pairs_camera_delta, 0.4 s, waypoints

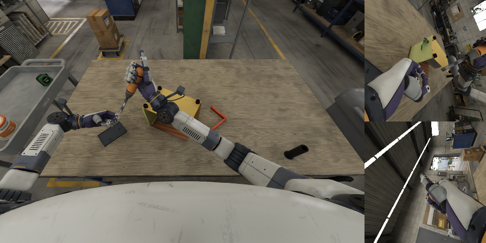R -196 -184 430, -70 -29 -65, -16 -83 54, 0, tips 67 94 79, 21 37 73, 5 32 68, -11 29 65, -28 41 73. L -302 4 605, 92 34 -17, -33 51 -79, 0, tips 18 -41 106, 19 -53 107, 6 -45 63, -10 -43 56, -22 -42 51. Base. Head 0 58. Camera 718, 0 -53 -85

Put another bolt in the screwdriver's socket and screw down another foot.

R: position x=-12 y=+18 z=+14 rotation rx=-1.4 ry=-1.6 rz=+1.4 thumb thumb_x=-3 thumb_y=+2 thumb_z=+0 index index_x=+0 index_y=+0 index_z=-5 middle middle_x=+0 middle_y=+4 middle_z=-6 ring ring_x=+0 ring_y=+3 ring_z=-4 little little_x=+0 little_y=+0 little_z=-2 | L: position x=-1 y=+1 z=+0 rotation rx=+0.4 ry=-0.7 rz=-0.2 grip=+1 thumb thumb_x=+1 thumb_y=-3 thumb_z=-1 index index_x=+1 index_y=+4 index_z=-2 ring ring_x=+0 ring_y=+0 ring_z=+0 little little_x=+0 little_y=+0 little_z=+0
